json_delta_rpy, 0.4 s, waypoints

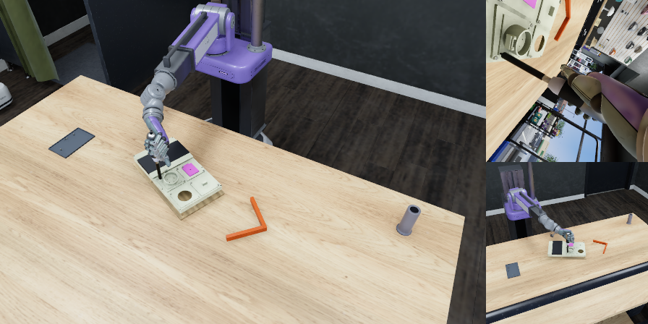R 826 249 188, 96 -2 -29, 0 100 -6, 0, tips 65 95 79, 21 44 87, 5 36 82, -11 35 78, -27 40 74. Base. Camera 1409 915 1021, -62 -34 -71, -49 87 1

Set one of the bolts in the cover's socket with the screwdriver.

{"arm": {"position": {"x": 0.0, "y": 0.5, "z": 1.5}, "rotation": {"roll": 0.1, "pitch": 0.2, "yaw": 0.0}, "thumb": {"thumb_x": -1.0, "thumb_y": 0.8, "thumb_z": 1.1}, "index": {"index_x": 0.1, "index_y": -1.2, "index_z": -4.3}, "middle": {"middle_x": 0.0, "middle_y": -0.5, "middle_z": -4.8}, "ring": {"ring_x": 0.1, "ring_y": 0.2, "ring_z": -3.2}, "little": {"little_x": 0.1, "little_y": -0.6, "little_z": -1.8}}}
